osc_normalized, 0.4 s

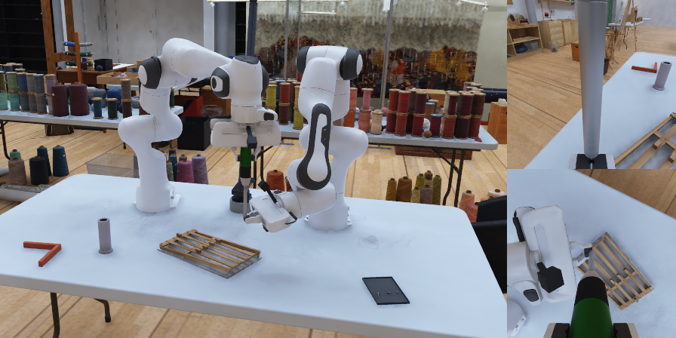R 542 138 387, 1 0 -100, 39 -92 0, 32. L 538 147 190, 49 -85 -19, -86 -50 0, 2. Camera 1976 465 808, -93 -20 -30, -21 98 2

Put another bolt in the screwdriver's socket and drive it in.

[0.000, 0.000, 0.000, 0.000, 0.000, 0.000, 0.99, 0.000, 0.000, 0.000, 0.000, 0.000, 0.000, 0.59]
